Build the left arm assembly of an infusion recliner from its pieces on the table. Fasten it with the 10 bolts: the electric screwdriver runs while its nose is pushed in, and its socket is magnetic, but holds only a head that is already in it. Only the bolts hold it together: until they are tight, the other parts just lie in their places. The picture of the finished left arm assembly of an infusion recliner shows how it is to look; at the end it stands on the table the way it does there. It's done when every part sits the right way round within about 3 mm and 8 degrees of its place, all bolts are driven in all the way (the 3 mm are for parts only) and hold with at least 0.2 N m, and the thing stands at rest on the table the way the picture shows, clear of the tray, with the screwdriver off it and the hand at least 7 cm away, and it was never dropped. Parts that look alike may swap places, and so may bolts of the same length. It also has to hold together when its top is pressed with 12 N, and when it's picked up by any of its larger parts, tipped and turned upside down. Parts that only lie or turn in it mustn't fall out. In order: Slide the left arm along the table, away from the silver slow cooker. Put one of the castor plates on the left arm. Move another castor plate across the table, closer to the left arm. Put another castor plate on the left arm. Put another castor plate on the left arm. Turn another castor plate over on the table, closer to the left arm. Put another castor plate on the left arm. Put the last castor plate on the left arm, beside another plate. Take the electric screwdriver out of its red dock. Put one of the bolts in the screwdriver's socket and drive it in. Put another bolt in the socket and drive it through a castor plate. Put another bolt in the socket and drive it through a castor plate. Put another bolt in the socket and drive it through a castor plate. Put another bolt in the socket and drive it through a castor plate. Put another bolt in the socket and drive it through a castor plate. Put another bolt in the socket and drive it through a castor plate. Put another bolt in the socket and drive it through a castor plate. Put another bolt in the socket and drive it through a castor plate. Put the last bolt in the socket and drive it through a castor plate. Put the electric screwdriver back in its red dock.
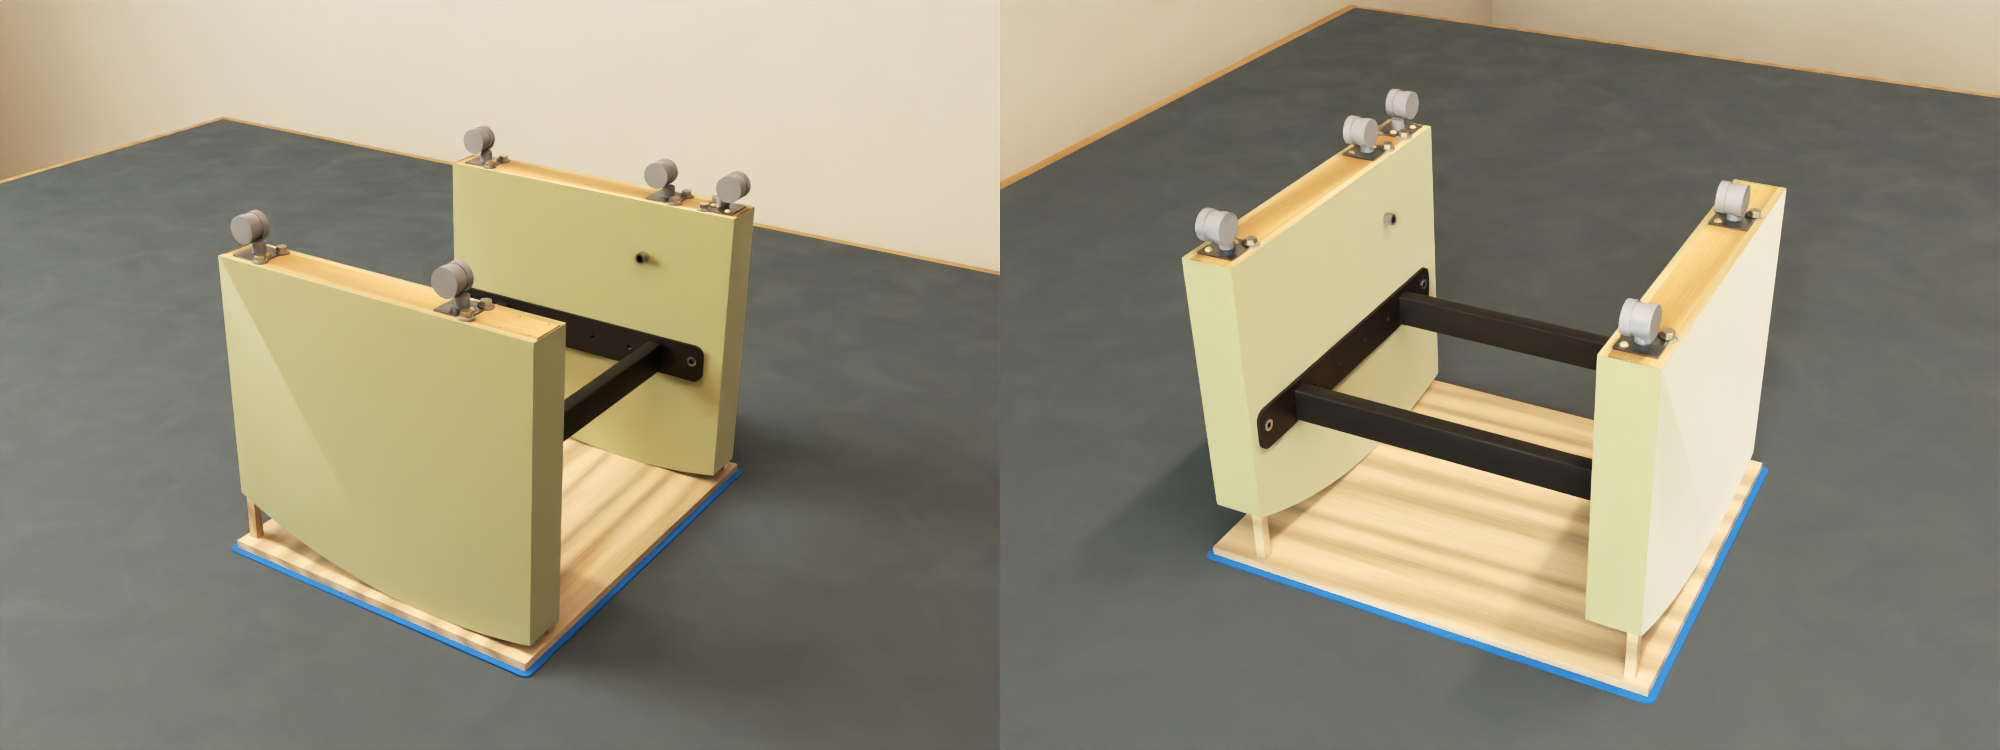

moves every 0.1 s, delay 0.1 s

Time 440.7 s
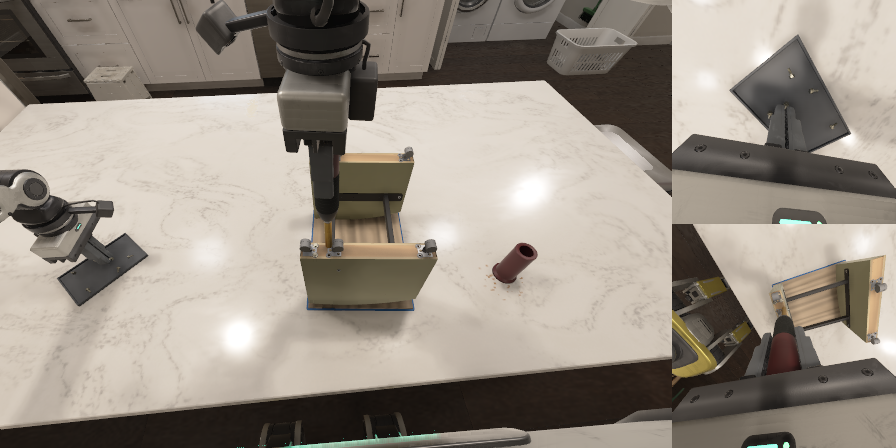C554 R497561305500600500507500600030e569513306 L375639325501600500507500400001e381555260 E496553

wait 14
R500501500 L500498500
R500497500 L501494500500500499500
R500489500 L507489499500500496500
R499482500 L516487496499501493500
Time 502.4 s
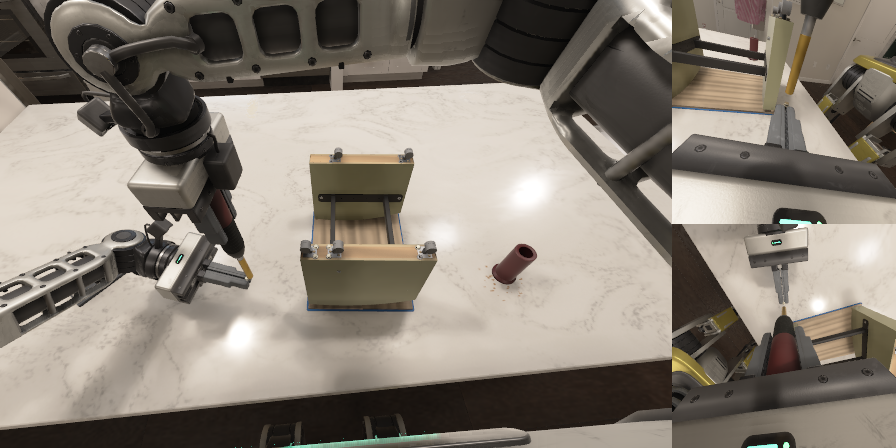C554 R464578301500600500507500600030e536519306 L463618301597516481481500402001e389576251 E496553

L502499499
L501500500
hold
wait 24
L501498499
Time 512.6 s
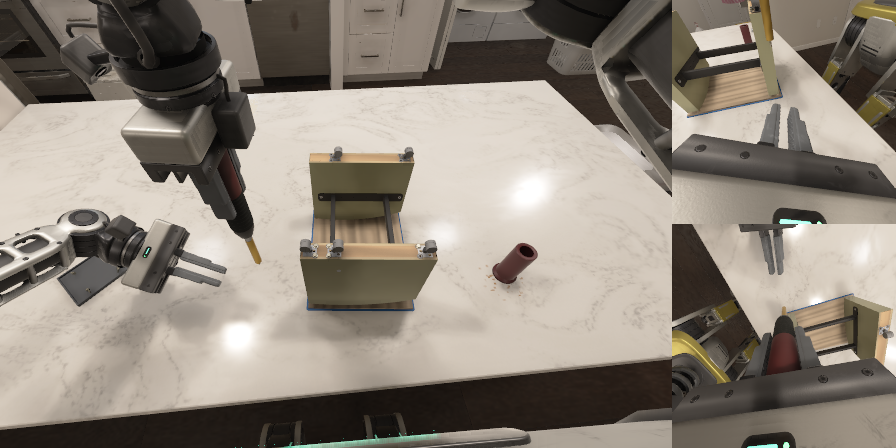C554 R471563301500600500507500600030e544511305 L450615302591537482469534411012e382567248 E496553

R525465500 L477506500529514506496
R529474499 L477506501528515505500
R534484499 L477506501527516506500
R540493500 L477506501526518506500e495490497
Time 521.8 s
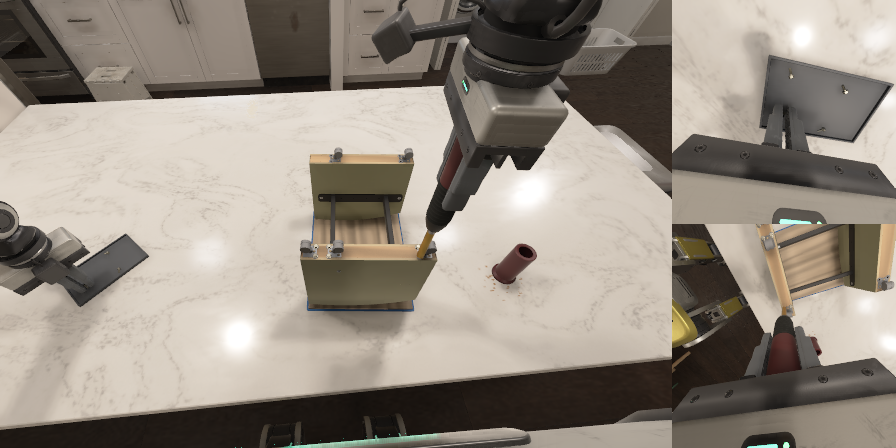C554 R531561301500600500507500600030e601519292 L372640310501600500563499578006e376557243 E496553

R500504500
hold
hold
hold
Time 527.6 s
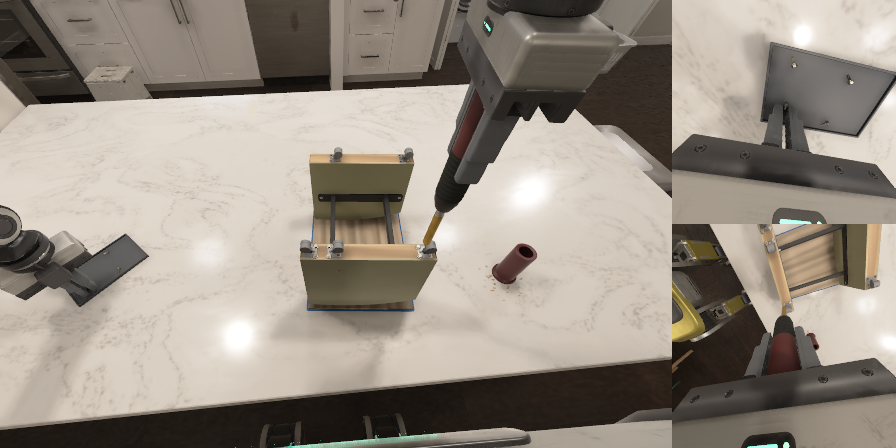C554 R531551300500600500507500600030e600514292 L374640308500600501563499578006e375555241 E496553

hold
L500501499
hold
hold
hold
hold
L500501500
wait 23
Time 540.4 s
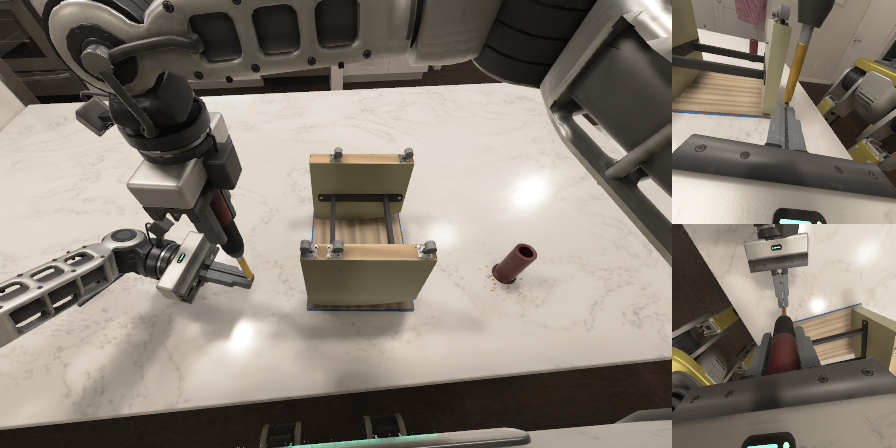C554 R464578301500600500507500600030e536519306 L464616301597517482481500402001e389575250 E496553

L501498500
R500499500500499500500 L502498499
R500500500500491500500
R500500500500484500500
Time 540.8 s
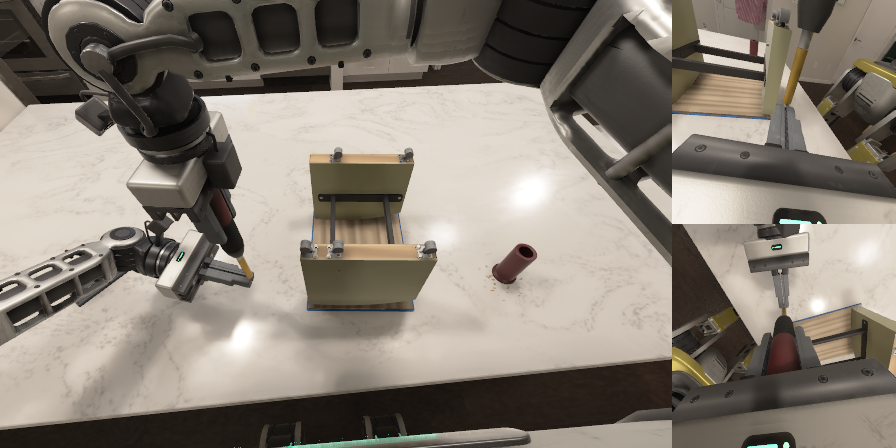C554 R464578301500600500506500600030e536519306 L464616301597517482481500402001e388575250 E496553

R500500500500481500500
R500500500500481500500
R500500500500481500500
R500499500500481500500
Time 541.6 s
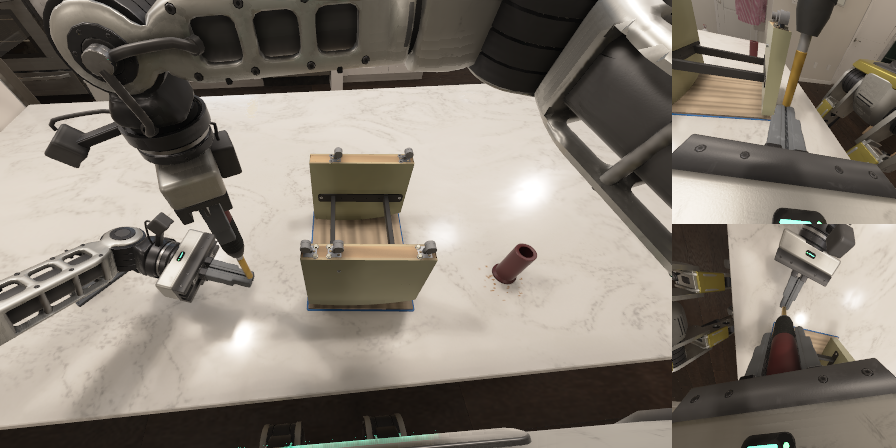C554 R464578301500600500452500588030e536521306 L464615301597517482481500402001e388575250 E496553

R500499500500481500500
R500499499500481500500
R500499499500481500500 L500500500500500501500
R500499500500481500500
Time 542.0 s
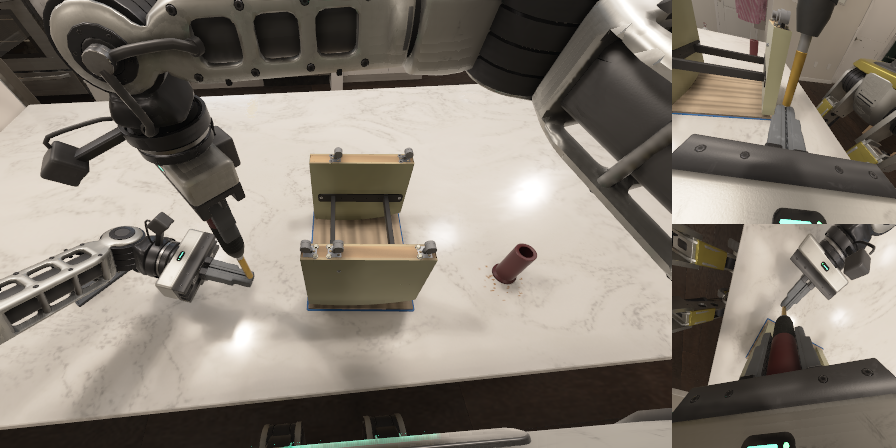C554 R464578301500600500428500570030e536522306 L464615301597517482481500402001e388575250 E496553

R500499500500481500500 L500499500501500501500
R500499500500485500500
R500499500500499500500 L500500500500501501500
R500500500500513500500
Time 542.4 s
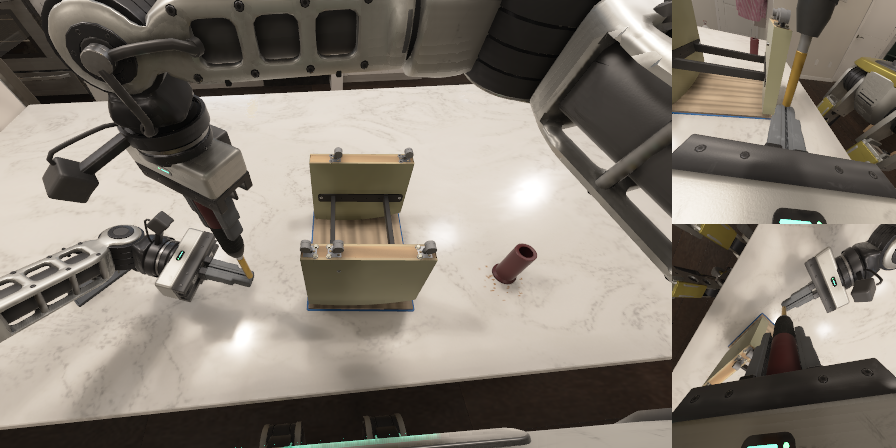C554 R464578301500600500412500548030e536522306 L464615301597519482482500402001e388574250 E496553

R500500500500518500500 L500500500500500501500
R500499500500519500500
R500499500500520500500 L499499500500500501500
R500499500500520500500
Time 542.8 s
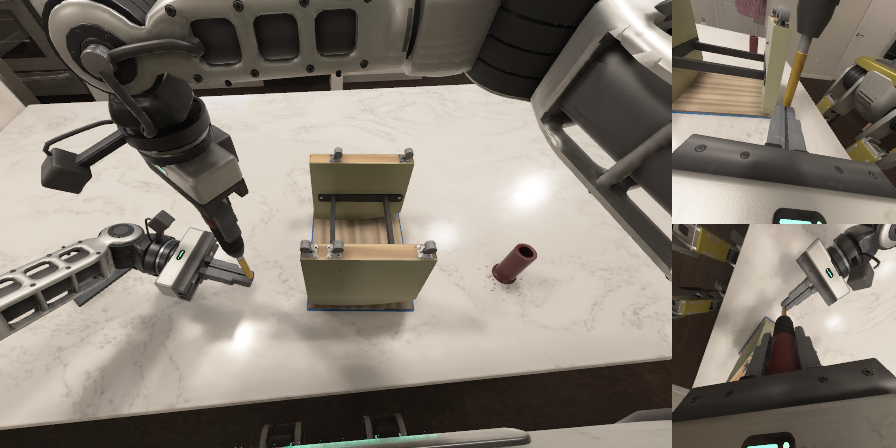C554 R464578301500600500426500567030e536522306 L464615301596520481481500402001e388574250 E496553

R500499500500519500500 L500500500500500501500
R500499500500519500500 L500500500
R500499500500519500500 L500500500501500501500
R500499500500519500500
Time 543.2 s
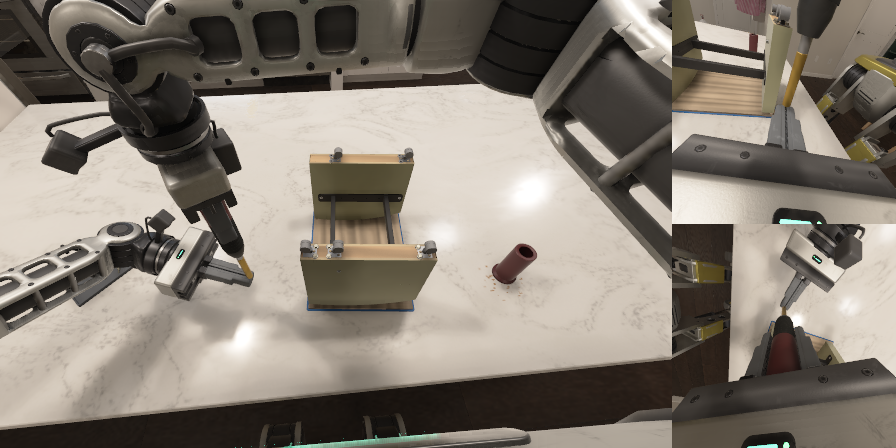C554 R464578301500600500449500586030e536521306 L464615301596522481481500402001e387573250 E496553

R500499500500519500500 L500500500500500501500
R500499500500519500500 L499500500
R500499500500519500500 L499500500500500501500e497496501
R500499500500519500500
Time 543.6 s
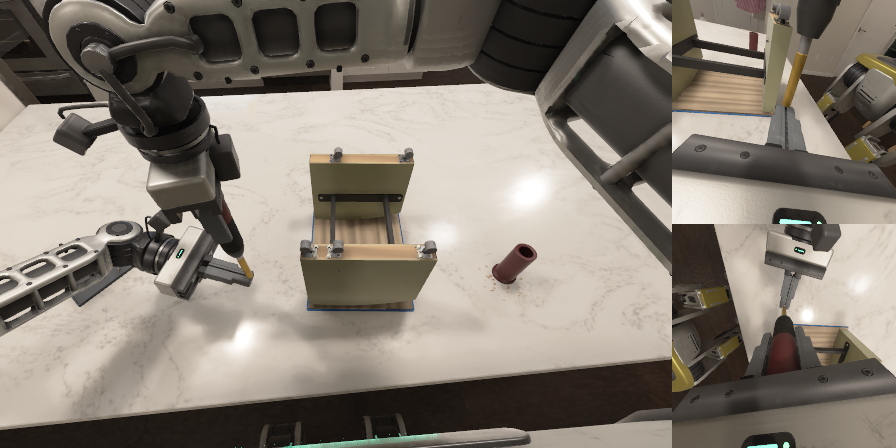C554 R464578301500600500476500597030e536520306 L464615301595523481481500402001e387573250 E496553

R500499500500519500500
R500499500500517499500 L500499500
R500499500500510499500
hold
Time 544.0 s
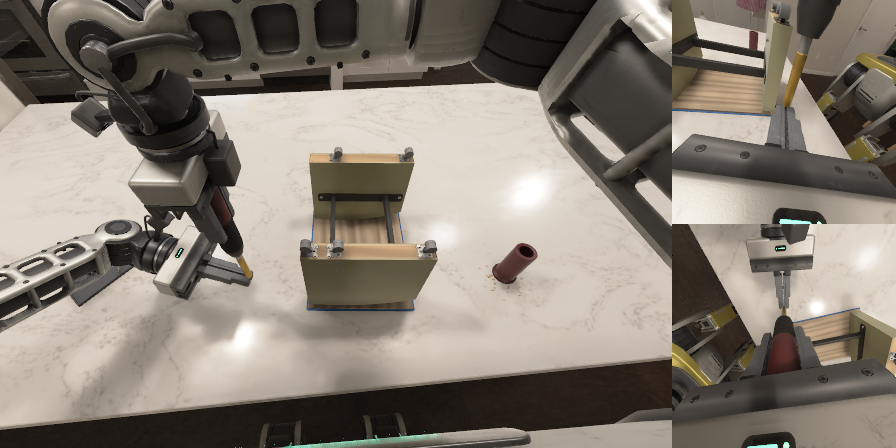C554 R464577301500600500504500600030e536520306 L464615301595524481481500402001e386572251 E496553

hold
R501500500500500500500
hold
hold
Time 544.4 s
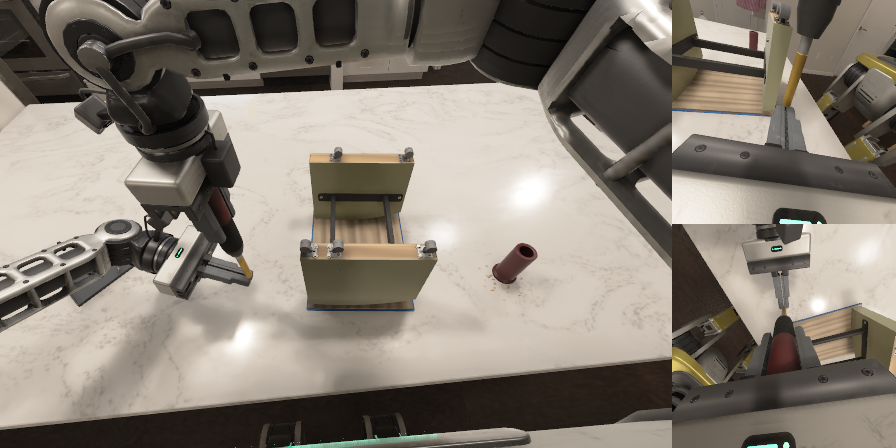C554 R464577301500600500507500600030e536519306 L464615301595524481481500402001e386572251 E496553

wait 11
L500500500500500500514
L500500500500500500510
hold
hold
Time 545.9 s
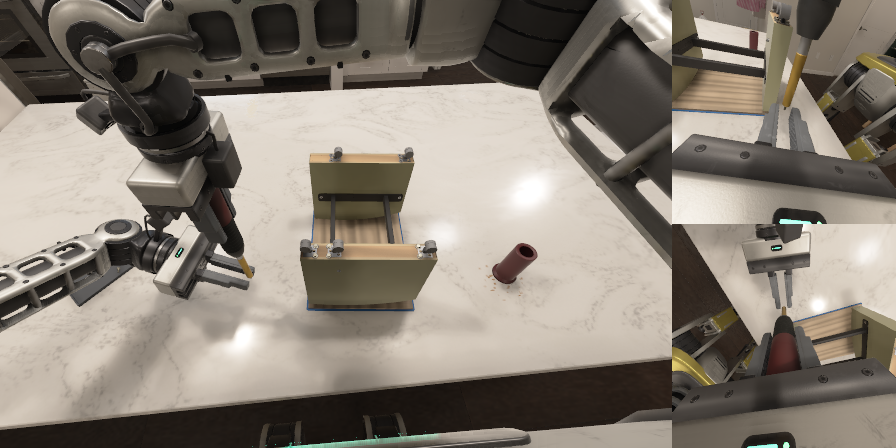C554 R464578301500600500507500600030e536520306 L464615301595524481481500402011e386572251 E496553

hold
L498500500
L495499500
R501497502 L489499502500499502500
R504495507 L481499504500499504500
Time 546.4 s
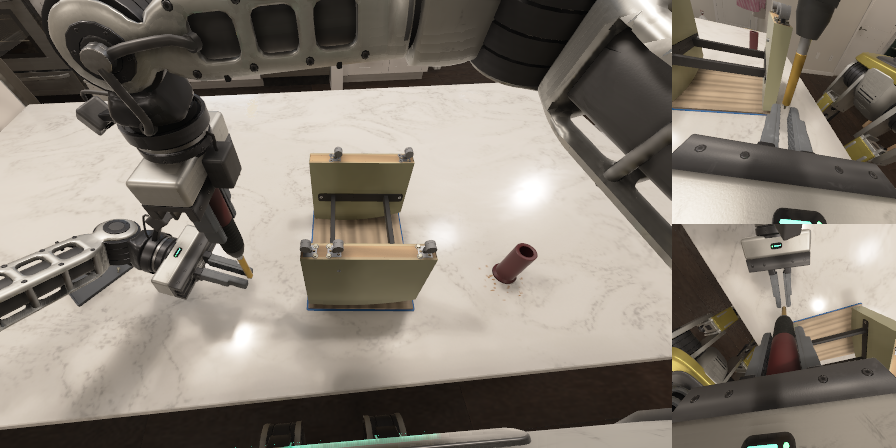C554 R464578301500600500507500600030e536519306 L463614301595524481481500402011e386572251 E496553

R509492515 L472501508500500508500
R514488522 L465505511500500513500
R517485529 L458508512500499517500
R519483532 L455510512500498519503
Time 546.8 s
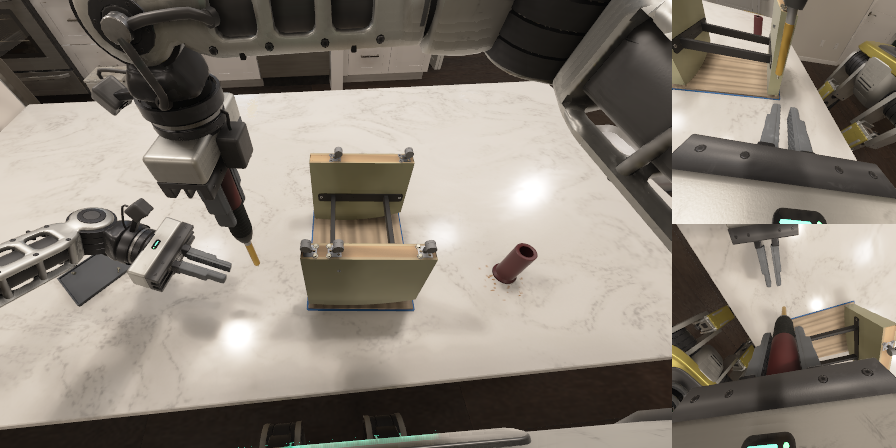C554 R467574308500600500507500600030e540518306 L451615305592536482482498402011e383567251 E496553

R520482534 L453512513501497521500
R520481534 L451512514501497522496
R520482534 L451511515500498521500
R520483534 L452511515501497521500e498487507
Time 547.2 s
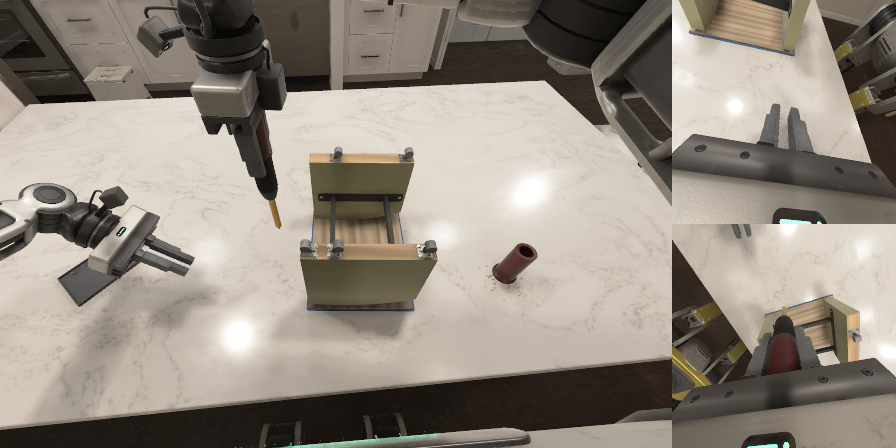C554 R476567322500600499507501600030e546516307 L430620310577562486487494401010e380560251 E496553

R521483534 L453511514501497521500
R520482535 L452510514501497521500
R520482535 L452510514502496521500
R520482534 L451509515502496522500
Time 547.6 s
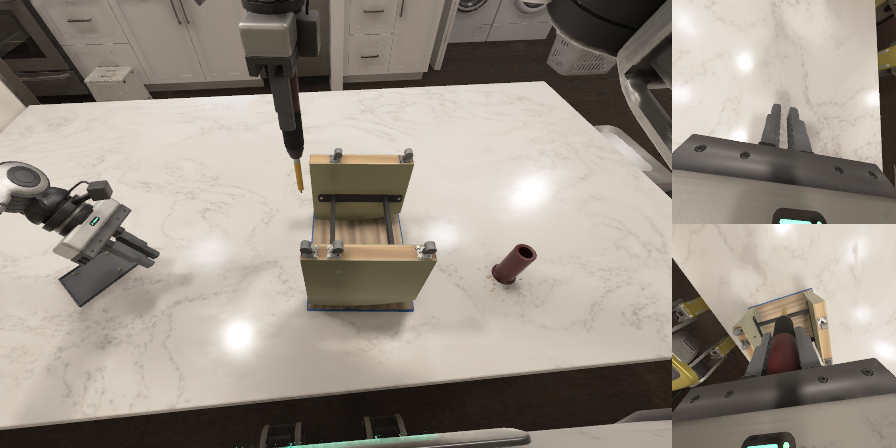C554 R485560338500600499507501600030e550514307 L409625317554583490494491401010e379556254 E496553

R519483532 L451508515502496522500
R518485531 L451508515503496521500
R515492526 L452509514503496520500
R510500518 L456509514503496519500
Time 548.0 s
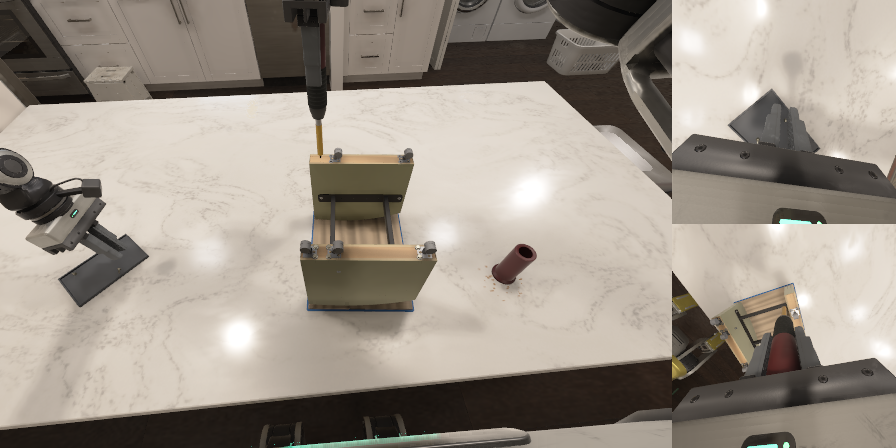C554 R494553352500600499507501600030e547512306 L387629323525597495503494400010e380554257 E496553

R506507510 L465510512503497515500
R502511504 L475512508502498511500e504501508
R501511501 L486512504502499507500
R500507500 L494509502
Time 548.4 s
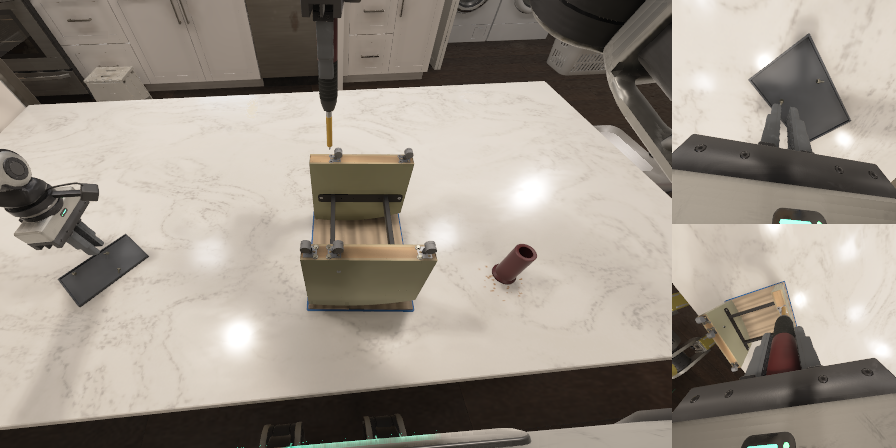C554 R497555358500600500507500600030e546513306 L371634328503600499509499400010e383554262 E496553

L499506500
hold
R500500500
hold
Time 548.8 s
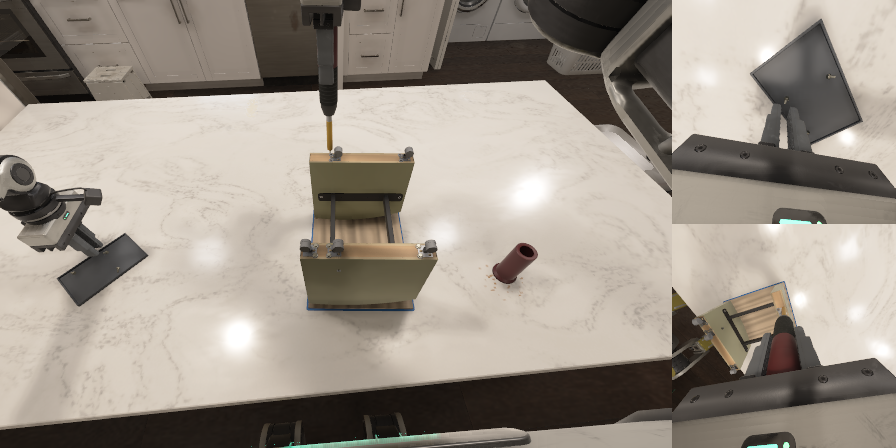C554 R497557358500600500507500600030e546514307 L369636329500600500509500400010e383555262 E496553

hold
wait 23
L501500500
R501500500 L505501500
R502501500 L509502500500501500500
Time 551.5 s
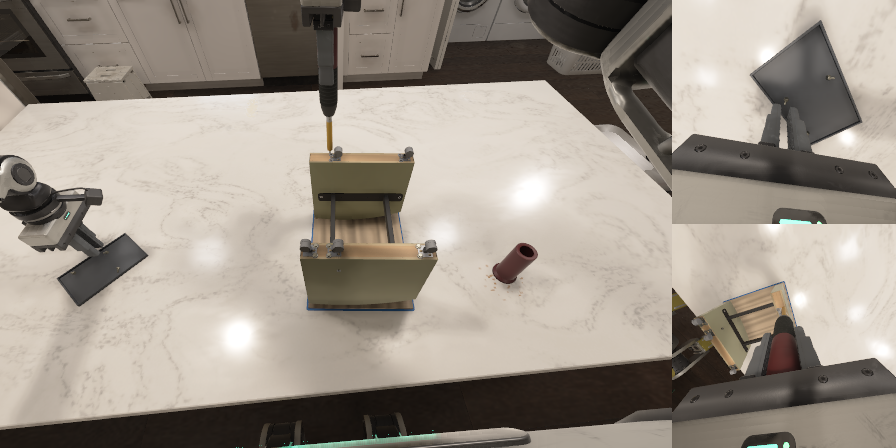C554 R497557358500600500507500600030e546514307 L370636329501600500509500400010e383555262 E496553

R502502500 L511502501
R501502500 L510503501
R500502500 L507505500
R500503499 L503506500
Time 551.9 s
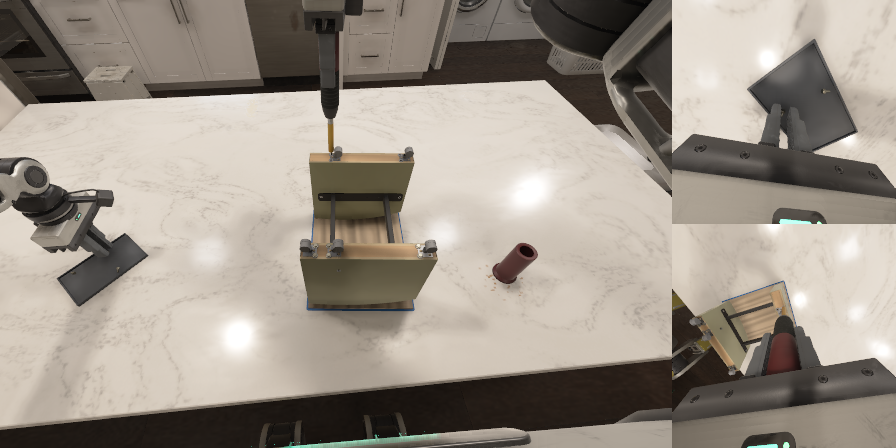C554 R497558358500600500507500600030e547515307 L374637329501600500508500400010e383556262 E496553

R500503499 L500505500
L499504500
R500501500
hold
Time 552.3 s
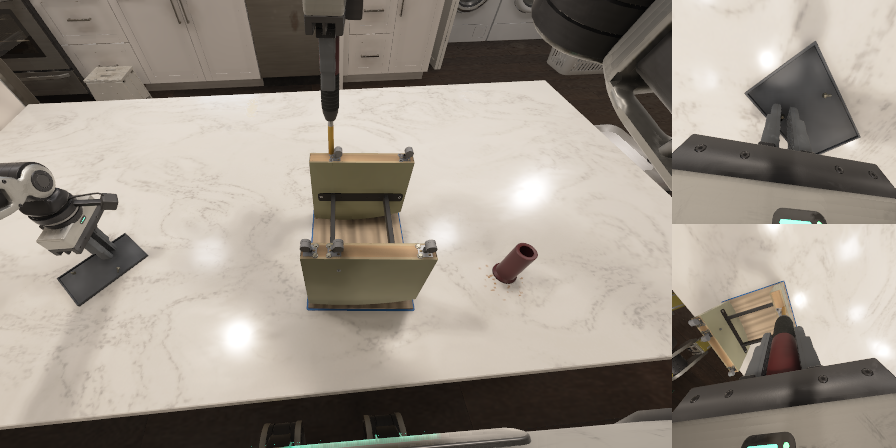C554 R498559358500600500507500600030e548515307 L375639329501600500508500400010e384557263 E496553

L500500500
L500500500499500500497
hold
hold
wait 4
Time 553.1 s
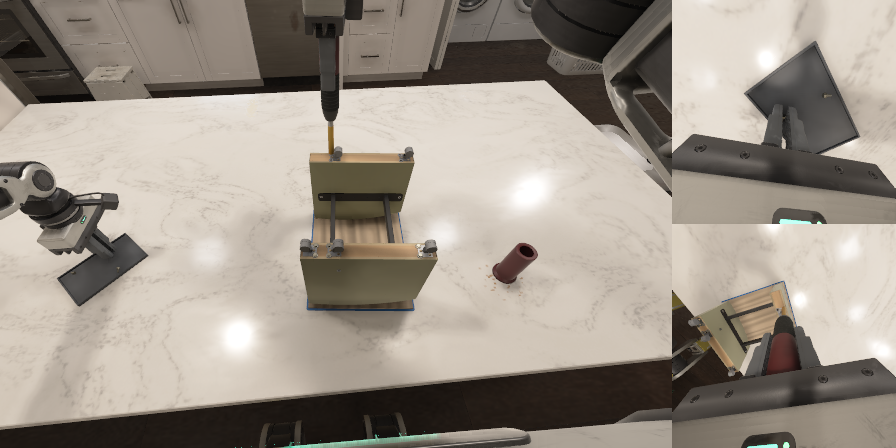C554 R498559358500600500507500600030e547515307 L375639329501600500508500400006e384557263 E496553

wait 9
R500502500 L500498500
R500503500 L500495500
R500504500 L503494498
R500504500 L507496495
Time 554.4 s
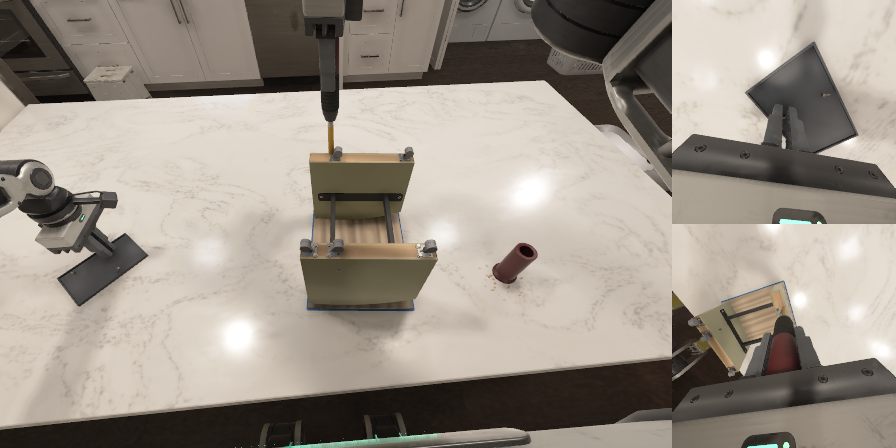C554 R497559358500600500507500600030e547516307 L375638329501600500508500400006e384556263 E496553

R500504500 L507500493
L506504494500499500500
L504505497
R500504500 L502505499
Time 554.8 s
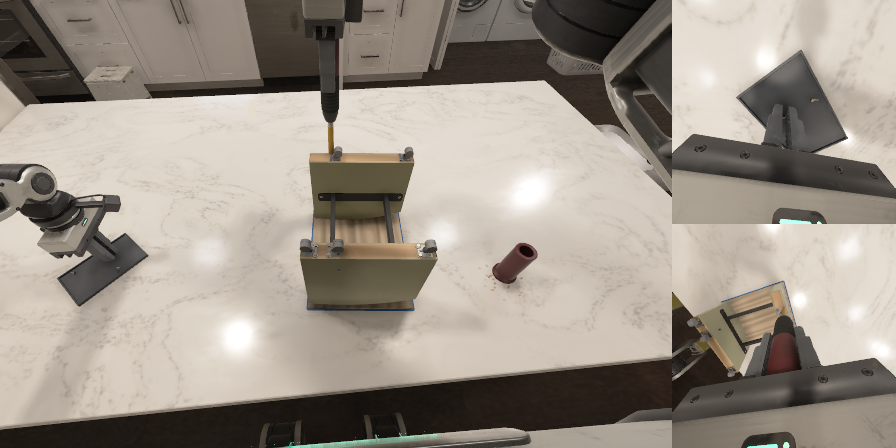C554 R497560358500600500507500600030e548516307 L378638326500600500509500400006e382556260 E496553

hold
R500504500 L500501500500500500504
L500500501
R500504501
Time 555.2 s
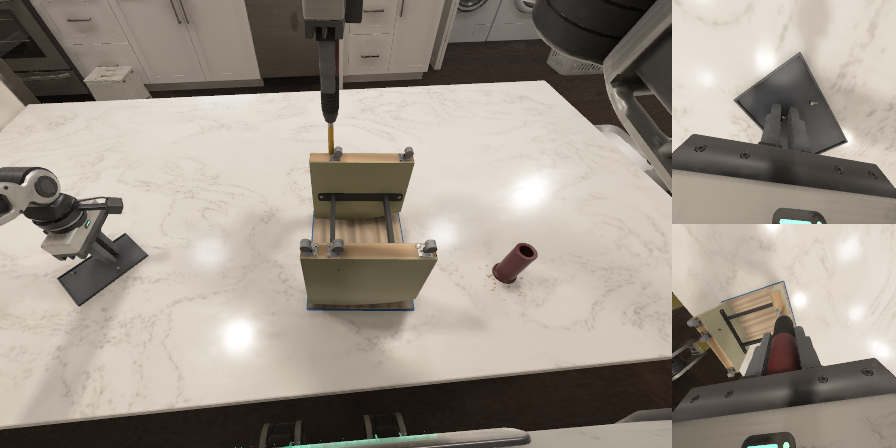C554 R497560358500600500507500600030e548516307 L378639326500600500509500400010e382556260 E496553

hold
R500505500
L500499500
L500498500
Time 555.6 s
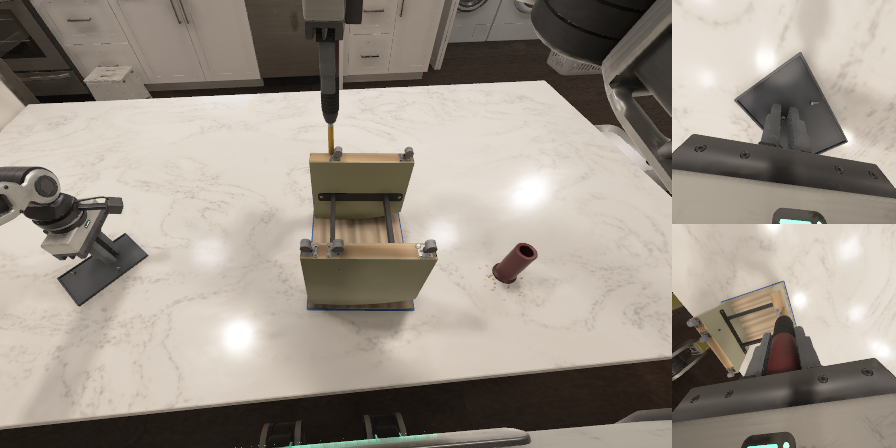C554 R497560358500600500507500600030e548516307 L378639326500600500509500400010e382556260 E496553

L499496500
R500505501 L498495500
L496495500
L493496500
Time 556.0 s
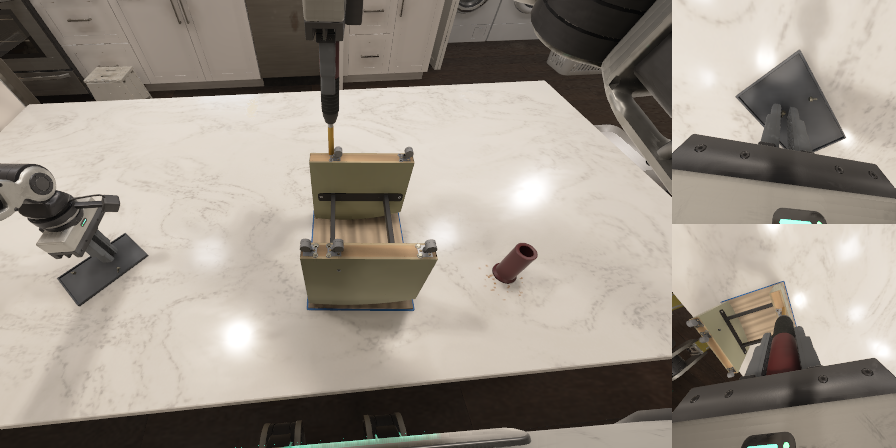C554 R498561358500600500507500600030e548516308 L377637326500600500509500400010e382555260 E496553

R499505500 L492497500
L492498500500500500503
R500505500 L493499500
L495499500500500500495
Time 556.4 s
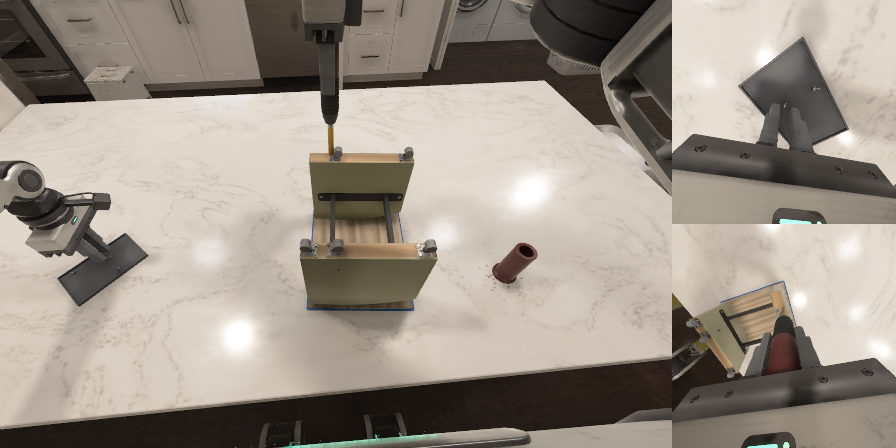C554 R497561358501600500507500600030e548516308 L374636326500600500509500400013e381555259 E496553

hold
hold
hold
hold
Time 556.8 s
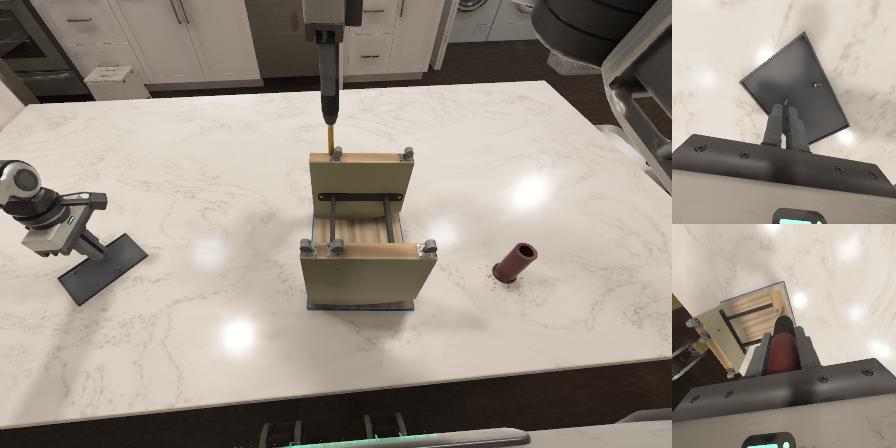C554 R497561358500600500507500600030e548516308 L373636326500600500509500400007e381555259 E496553

hold
hold
hold
hold
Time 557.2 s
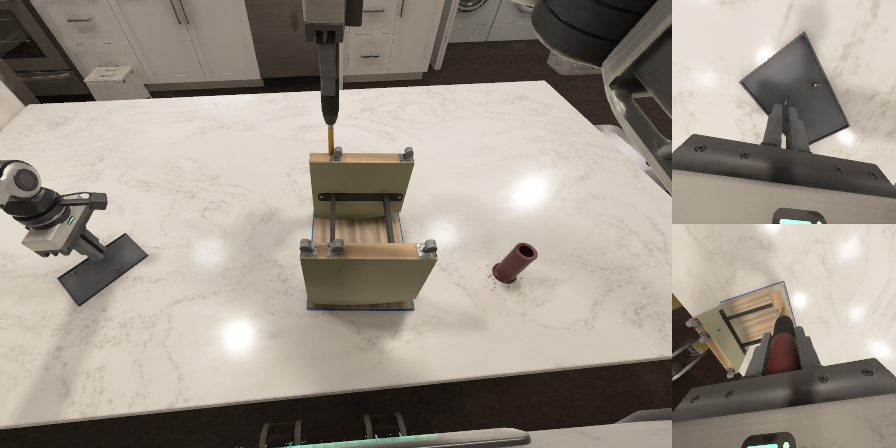C554 R498561358500600500507500600030e548516308 L373636326500600500509500400007e381555259 E496553

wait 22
R500500500 L499502500500501500500
R500494500 L499504500500502500500
R500485500 L500505501500502499500
R500476500 L501505501500502499500
R499475499 L501504499500502500500
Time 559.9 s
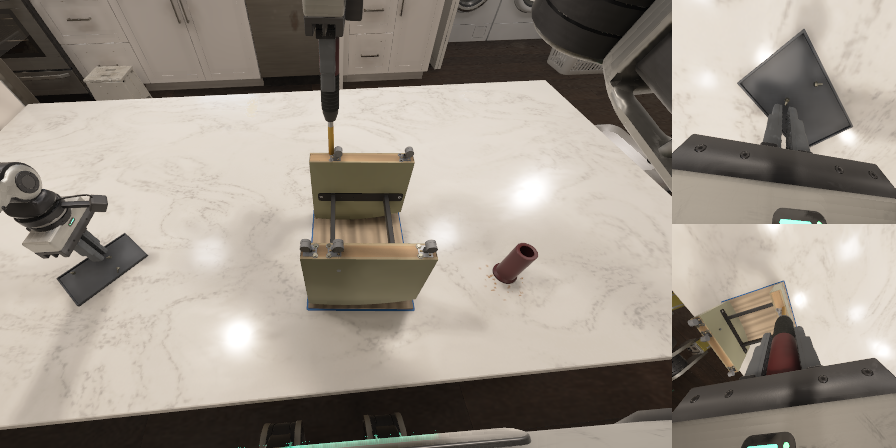C554 R498558358500600500507500600030e547515307 L373637326501600500507500400007e382555259 E496553

R500482500 L500504499
R500490500 L500504500
L500503500
L500502500
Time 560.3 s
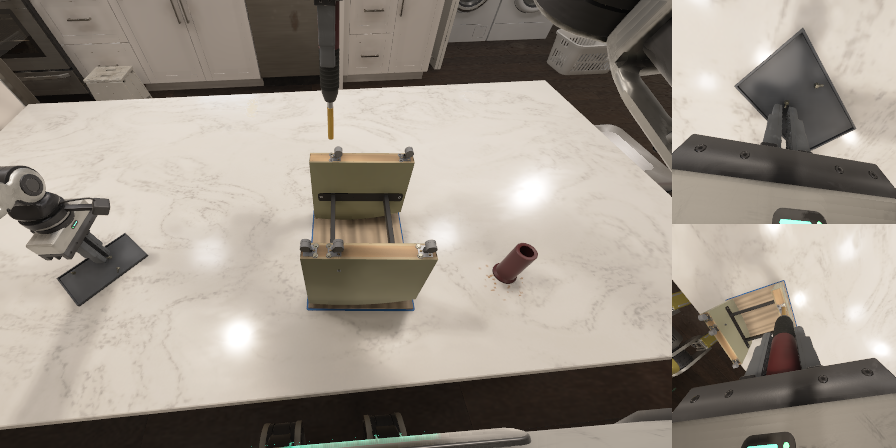C554 R497550358500600500507500600030e545511306 L373639326501600500505500400007e382556260 E496553

L500502500
hold
L500502500
hold
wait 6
